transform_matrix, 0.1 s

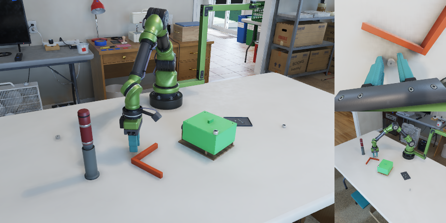R 349 -290 26, 0 0 -100, 87 -49 0, 32. Camera 1163 -548 581, -81 39 -44, 43 90 1
matrix: 0.494 0.869 0.004 0.349 0.869 -0.494 0.005 -0.290 0.006 0.001 -1.000 0.026; gripper: 0.032

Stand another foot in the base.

matrix: 0.494 0.870 0.005 0.349 0.870 -0.494 0.004 -0.291 0.006 0.002 -1.000 0.017
